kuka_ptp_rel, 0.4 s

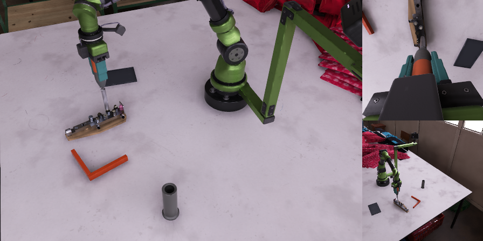R joints 7 22 2 87 -25 85 -44, 442 -41 203, 0 1 -100, 26 -97 -1, 35. Camera 510 875 858, -25 -67 -70, -93 35 -1

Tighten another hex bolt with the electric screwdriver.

PTP_REL {A1 -0.02, A2 0.10, A3 0.01, A4 0.60, A5 0.32, A6 -0.88, A7 0.37}
GRIP(0.0)
